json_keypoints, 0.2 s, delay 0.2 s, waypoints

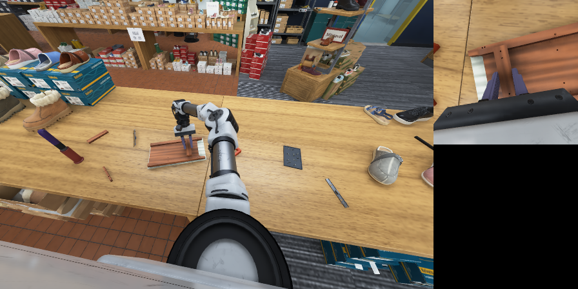R 740 255 48, -43 -18 -88, -35 94 -2, 28. Base. Head 9 50. Camera 246 12 687, 64 10 -77, 16 -99 0
{"arm": {"points": [791.5, 276.7, 154.2, 748.0, 232.8, 48.6, 731.5, 277.4, 47.6]}, "base": [0.0, 0.0, 0.000], "head": [0.156, 0.871]}

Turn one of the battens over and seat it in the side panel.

{"arm": {"points": [792.6, 276.7, 148.7, 744.3, 245.7, 42.8, 737.4, 264.5, 42.4]}, "base": [-0.2, -0.2, 0.000]}
